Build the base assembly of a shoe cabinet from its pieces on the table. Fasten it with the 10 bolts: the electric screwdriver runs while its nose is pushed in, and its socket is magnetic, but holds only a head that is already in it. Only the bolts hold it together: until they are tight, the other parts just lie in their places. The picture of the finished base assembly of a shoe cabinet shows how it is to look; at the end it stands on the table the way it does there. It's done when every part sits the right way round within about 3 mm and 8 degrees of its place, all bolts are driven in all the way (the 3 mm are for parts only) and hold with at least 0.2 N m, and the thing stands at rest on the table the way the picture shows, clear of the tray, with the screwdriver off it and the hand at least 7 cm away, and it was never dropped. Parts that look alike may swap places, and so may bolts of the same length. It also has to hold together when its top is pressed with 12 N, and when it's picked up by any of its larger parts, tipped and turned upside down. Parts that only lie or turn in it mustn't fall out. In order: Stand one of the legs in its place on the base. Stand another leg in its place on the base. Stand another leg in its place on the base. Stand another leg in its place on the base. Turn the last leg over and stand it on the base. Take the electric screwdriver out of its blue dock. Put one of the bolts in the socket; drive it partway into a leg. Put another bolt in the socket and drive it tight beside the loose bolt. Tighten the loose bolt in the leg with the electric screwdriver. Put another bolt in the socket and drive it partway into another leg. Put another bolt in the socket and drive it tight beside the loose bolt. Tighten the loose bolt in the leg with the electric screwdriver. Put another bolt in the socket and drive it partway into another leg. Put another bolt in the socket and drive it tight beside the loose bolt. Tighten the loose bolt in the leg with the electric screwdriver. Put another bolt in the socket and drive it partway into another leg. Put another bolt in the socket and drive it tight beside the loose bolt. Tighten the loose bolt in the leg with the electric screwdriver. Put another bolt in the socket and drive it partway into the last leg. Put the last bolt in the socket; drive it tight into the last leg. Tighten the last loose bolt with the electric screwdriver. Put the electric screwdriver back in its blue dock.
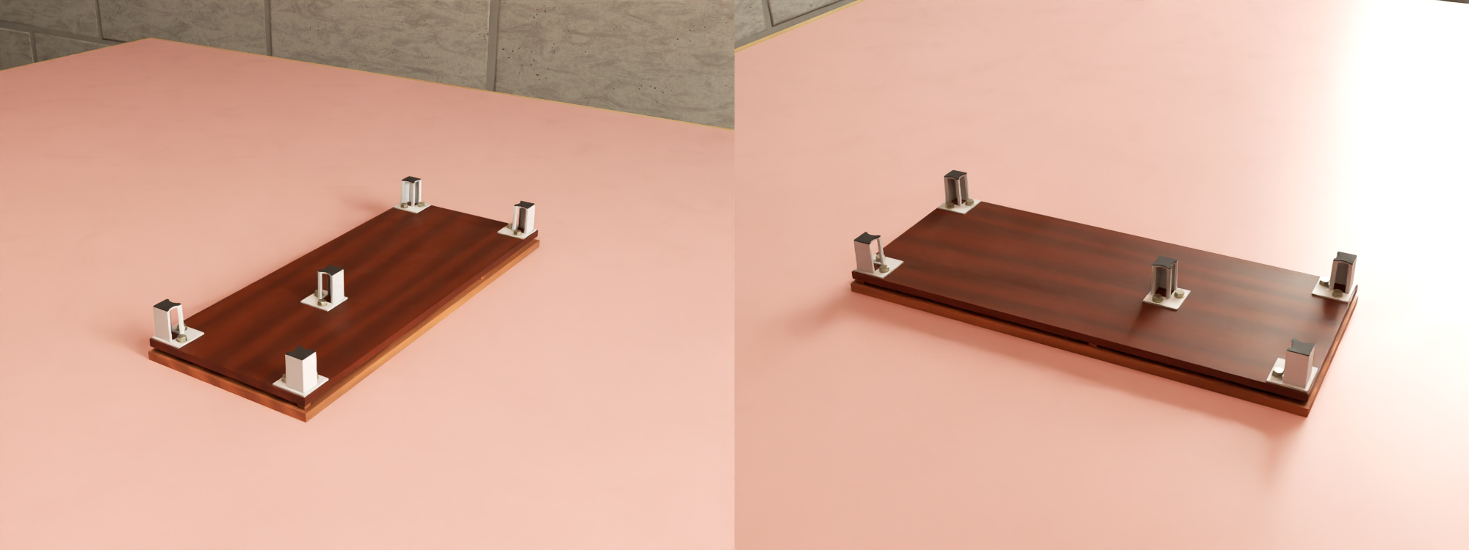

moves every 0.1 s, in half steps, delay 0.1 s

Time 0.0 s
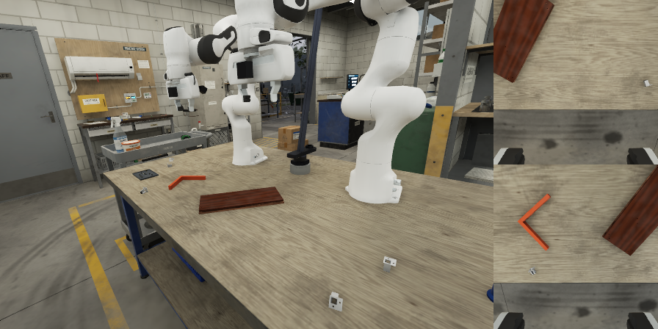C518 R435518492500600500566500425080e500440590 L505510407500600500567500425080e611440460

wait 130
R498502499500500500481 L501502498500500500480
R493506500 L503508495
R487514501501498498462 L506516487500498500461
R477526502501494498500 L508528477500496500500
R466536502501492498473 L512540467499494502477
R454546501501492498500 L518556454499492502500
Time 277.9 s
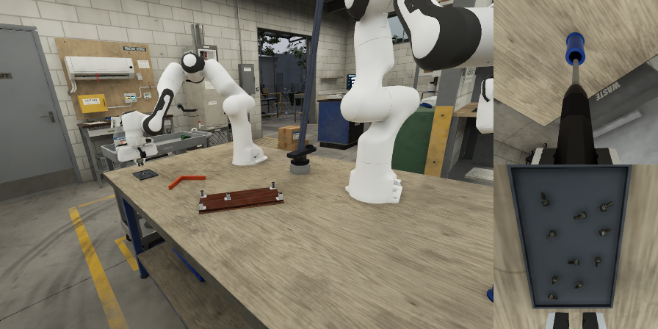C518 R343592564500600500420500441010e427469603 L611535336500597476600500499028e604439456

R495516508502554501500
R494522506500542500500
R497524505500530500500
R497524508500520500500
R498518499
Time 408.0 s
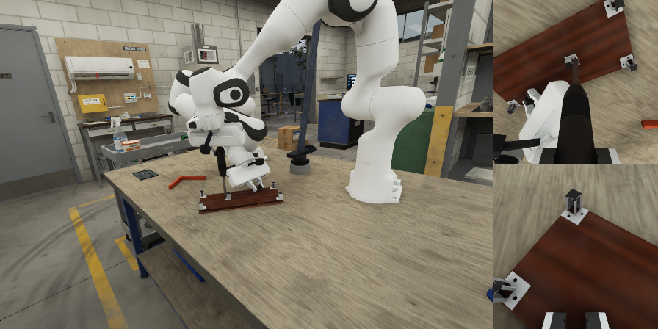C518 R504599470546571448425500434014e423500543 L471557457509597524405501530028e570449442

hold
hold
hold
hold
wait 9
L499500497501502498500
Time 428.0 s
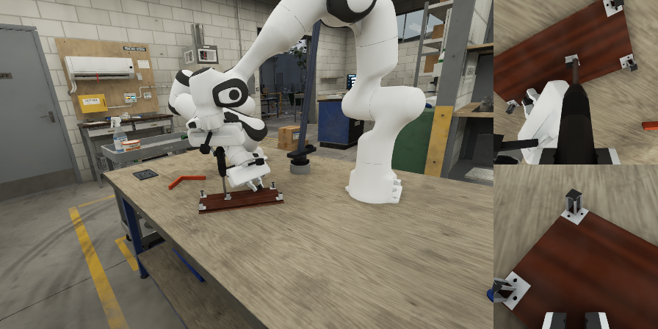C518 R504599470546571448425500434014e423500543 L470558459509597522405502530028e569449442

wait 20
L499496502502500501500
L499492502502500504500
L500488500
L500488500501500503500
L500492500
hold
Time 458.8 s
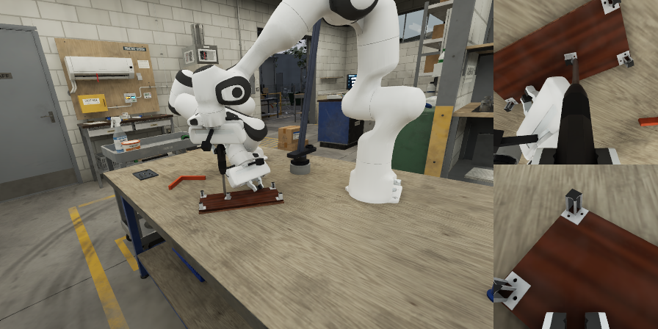C518 R504599470546572448425500434014e423500543 L471556459507597523404500529028e572448443

hold
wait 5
L498504499499500497500
L496508500500500496500
L497508501
hold
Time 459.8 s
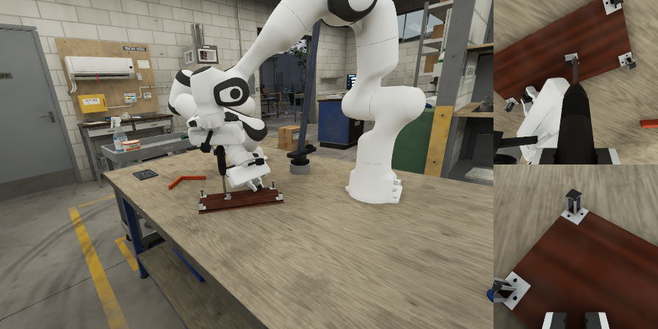C518 R504599470546572448425500434014e423500543 L470557459509597523404502529028e570449442

hold
R500508500
hold
hold
hold
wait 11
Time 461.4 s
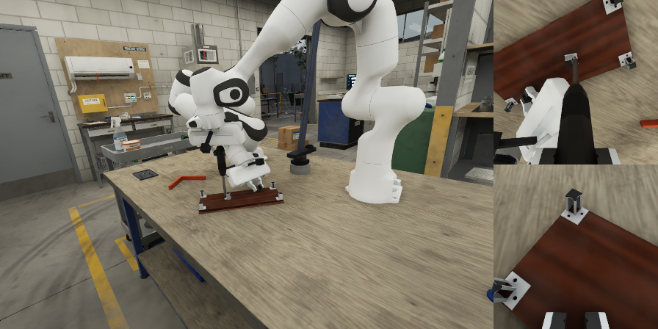C518 R504599470546572448425500434014e423500543 L470557459508597523404501529028e570449442

hold
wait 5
L501500498
L502502497500498500500
L502504497
L501506498
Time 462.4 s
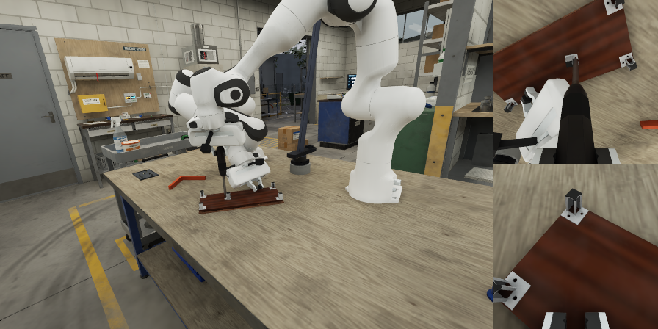C518 R504599470546572448425500434014e423500543 L470557459508597523404501528028e570449442

L500510500
L500508500500500500500
hold
L502502501
hold
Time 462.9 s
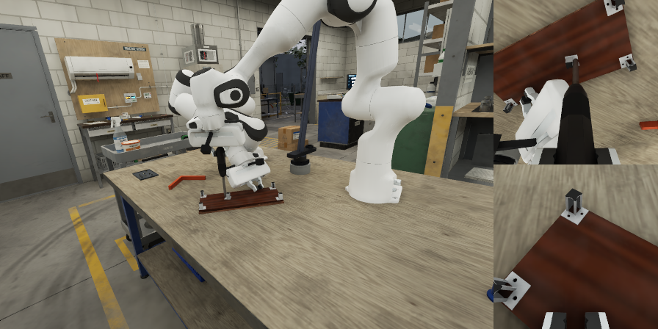C518 R504599470546572448425500434014e423500543 L470558459508597523404501528028e570449442

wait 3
L500502500
hold
hold
L502502501
hold
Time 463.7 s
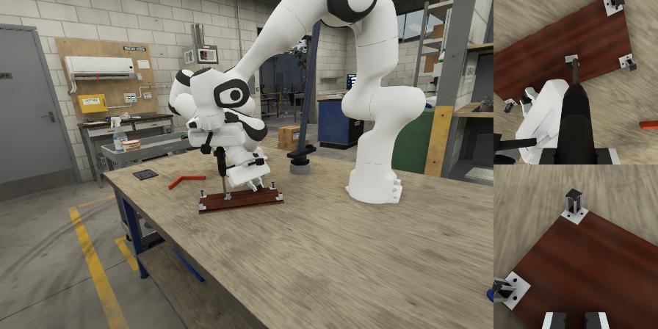C518 R504599470546572448425500434014e423500543 L470558459508597523404501528028e570449442

hold
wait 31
L500500500
L500496500502500501500
L500492500
L500488500501500503500
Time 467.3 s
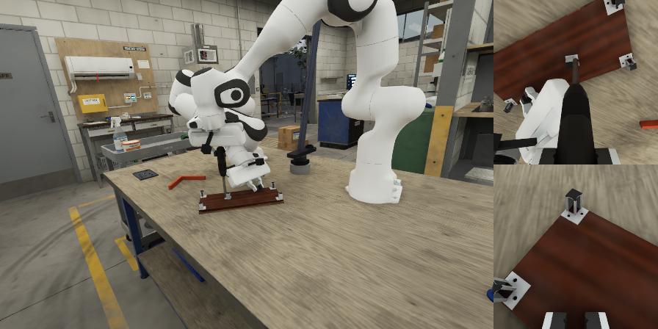C518 R504599470546572448425500434014e423500543 L471557459508597524404501529028e570449442

L498488499
hold
hold
hold
hold
hold
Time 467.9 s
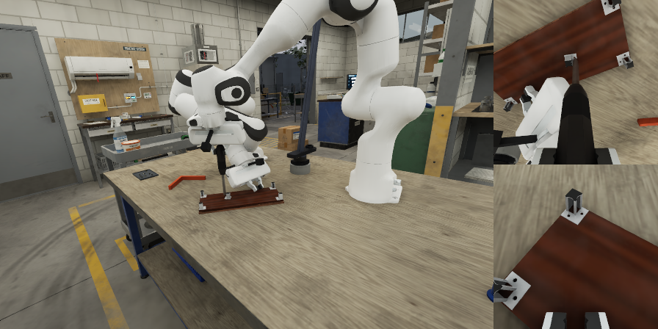C518 R504599470546572448425500434014e423500543 L470556459507597524404500528028e571448443

hold
hold
hold
hold
hold
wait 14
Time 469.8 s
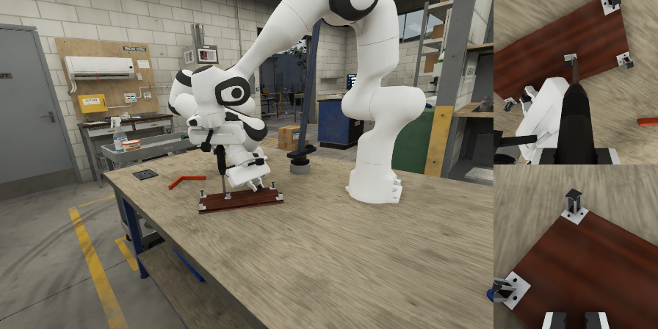C518 R504599470546572448425500434014e423500543 L470556459507597524404500529028e571448443

hold
hold
hold
hold
hold
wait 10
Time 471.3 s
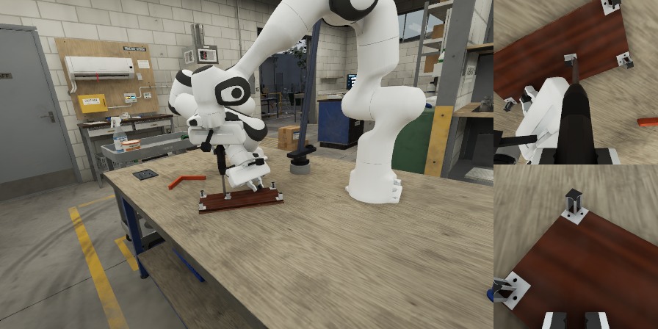C518 R504599470546572448425500434014e423500543 L470556459507597524404500529028e571448443

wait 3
L501502503498500499500
L500506507497500498500
L502506508497500498500
hold
hold
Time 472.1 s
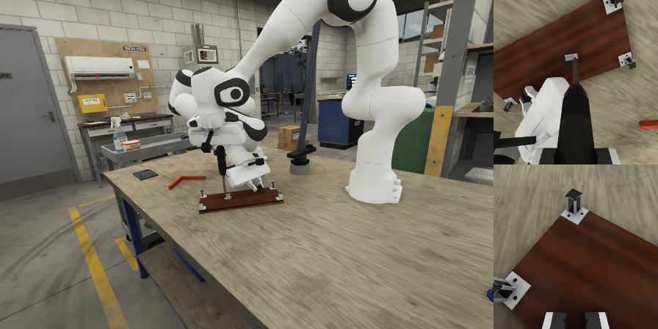C518 R504599470546572448425500434014e423500543 L471557460508597522404501528028e570449443

hold
hold
hold
hold
hold
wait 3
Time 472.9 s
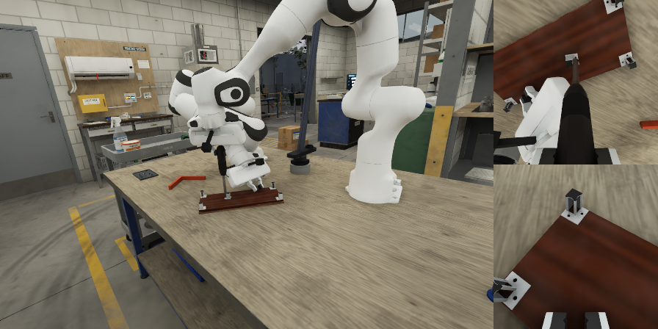C518 R504599470546572448425500434014e423500543 L471557460508597522404501528028e570449443

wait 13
L500500500
hold
L500504500
L500506500
L500506500
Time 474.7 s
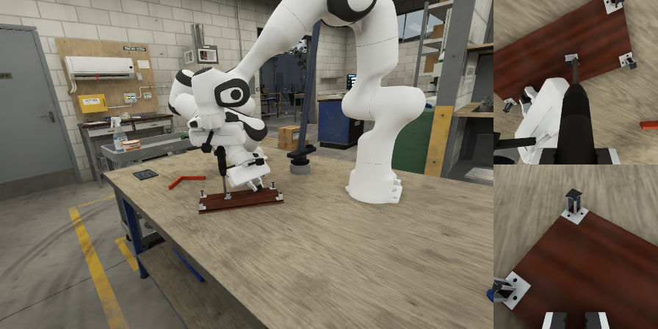C518 R504599470546572448425500434014e423500543 L471557460508597522404501528028e570449443

hold
hold
L500502500
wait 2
L502502501
hold
L500500500
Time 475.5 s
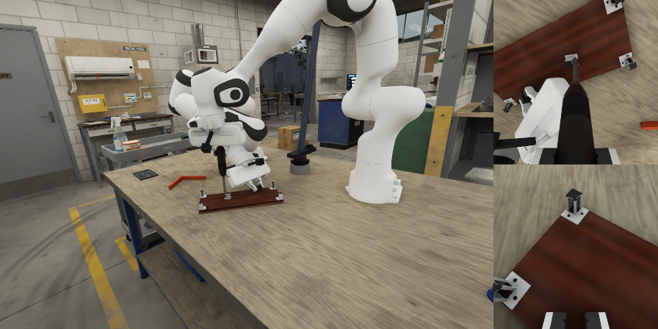C518 R504599470546572448425500434014e423500543 L470557460508597522404502528028e570449443

hold
hold
L500502500
hold
hold
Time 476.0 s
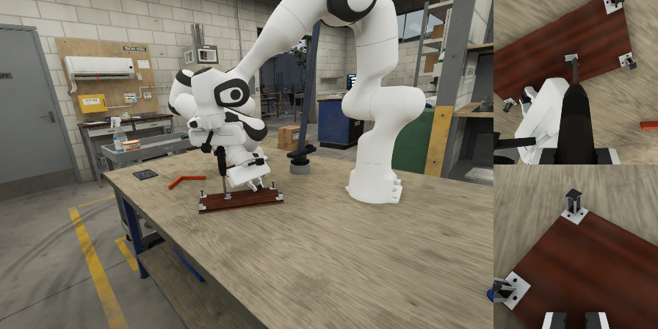C518 R504599470546572448425500434014e423500543 L470557460508597522404501528028e570449443

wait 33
L500498500502500501500
L500494500
L500490500501500503500
L500488500501500503500
hold
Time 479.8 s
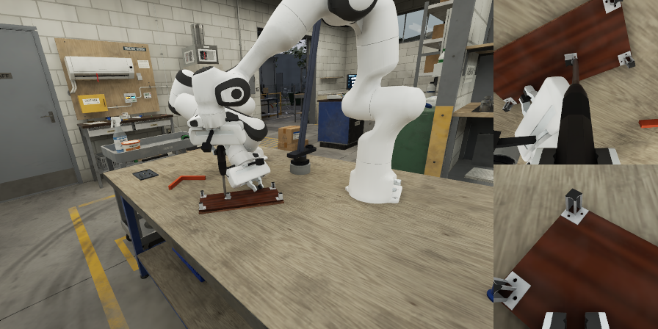C518 R504599470546572448425500434014e423500543 L471556460506597522404500529028e571448443

hold
hold
hold
hold
hold
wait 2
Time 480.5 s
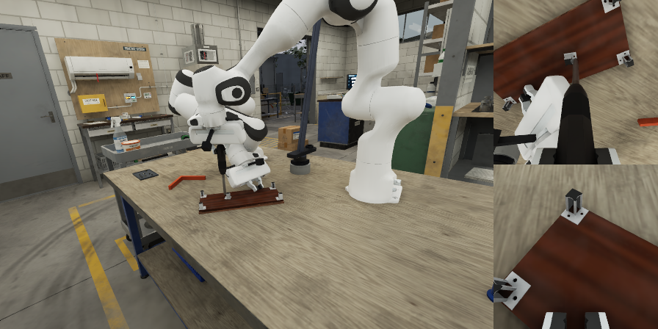C518 R504599470546572448425500434014e423500543 L471556460506597523404500528028e571448443

hold
hold
hold
hold
hold
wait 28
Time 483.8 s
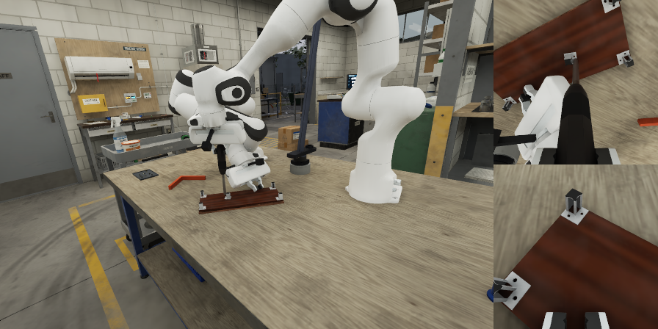C518 R504599470546572448425500434014e423500543 L471556460506597523404500528028e571448443

hold
hold
L499500497
L500504496501500498500
L500506496502500497500
L499504497
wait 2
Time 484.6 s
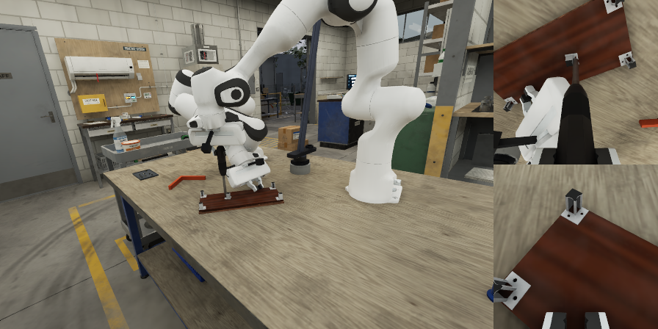C518 R504599470546572448425500434014e423500543 L471557459508597523404501528028e570449442

hold
hold
hold
hold
hold
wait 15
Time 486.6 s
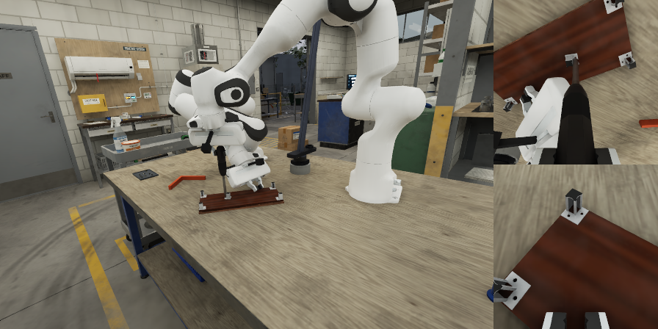C518 R504599470546572448425500434014e423500543 L471557459508597523404501528028e570449442

hold
L500500500
L502500501
L502502504499500502500
L501504503
L499506502
L500506500500500500500
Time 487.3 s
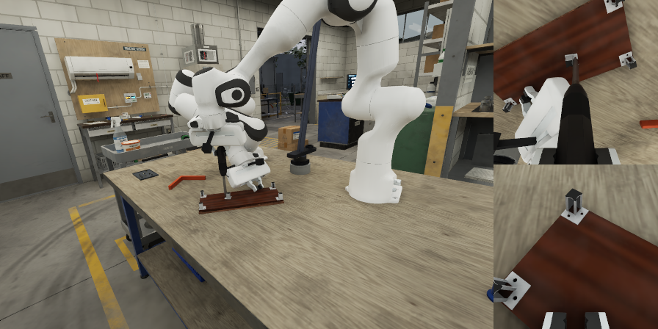C518 R504599470546572448425500434014e423500543 L471558460507597523404501528028e570449442

L500504500
L500502500
L500502500
L500502500
hold
L500500500
hold
L500502500
hold
L500500500
